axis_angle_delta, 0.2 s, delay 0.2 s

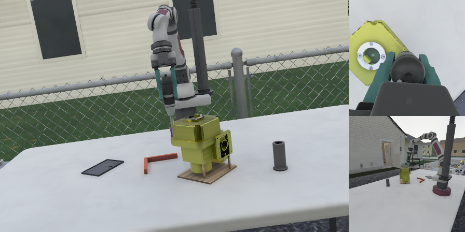R 505 -57 1052, 30 1 -95, 3 -100 0, 35. Camera 1689 -28 1258, -97 -2 -23, 2 99 -14

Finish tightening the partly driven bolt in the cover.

position: -0.1 0.0 -0.4; rotation: -0.71 0.53 -0.46 0.1; gripper: 2.5
